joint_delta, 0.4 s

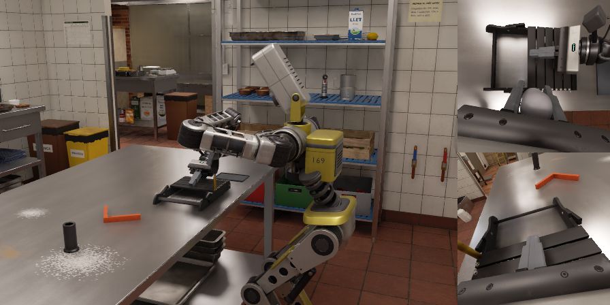R joints 66 30 -79 91 -68 38 -50, 468 70 55, 4 89 -46, 100 -4 0, 0. L joints 106 36 -86 132 -97 90 -93, 367 78 163, 43 -7 -90, -16 -99 0, 34. Torso joints 273. Base. Camera -442 1716 653, 40 -89 -24, -91 -41 -1

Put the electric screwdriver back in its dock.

R500500498498499502500500 L543507547463577536467490 B500500500
